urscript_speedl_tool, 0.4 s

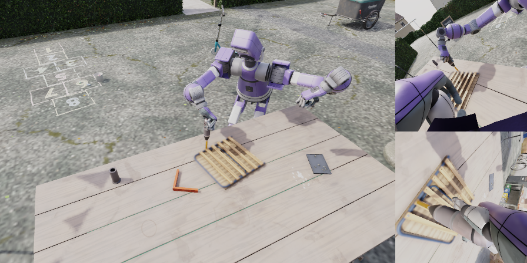R 38 875 1025, -21 63 -75, 92 39 7, 0, tips 69 94 79, 21 40 86, 5 39 75, -12 43 47. L 556 751 1076, 0 100 0, 100 0 -7, 4, tips 18 -33 107, 18 -61 108, 6 -43 74, -10 -40 66. Base. Camera 1063, -1 64 76, 100 1 0

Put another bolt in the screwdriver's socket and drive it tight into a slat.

speedl(in_tool([-0.006, 0.009, -0.003, 0.00, 0.00, 0.00]), a=5) # right
rq_move(255) # right
set_thumb([0.000, 0.000, 0.000]) # right
set_index([0.000, 0.000, 0.000]) # right
set_middle([0.000, 0.000, 0.000]) # right
set_ring([0.000, 0.000, 0.000]) # right
speedl(in_tool([0.000, 0.000, 0.000, 0.00, 0.00, 0.00]), a=5) # left
rq_move(244) # left
set_thumb([0.000, 0.000, 0.000]) # left
set_index([0.000, 0.000, 0.000]) # left
set_middle([0.000, 0.000, 0.000]) # left
set_ring([0.000, 0.000, 0.000]) # left
set_base([0.000, 0.000, 0.000])
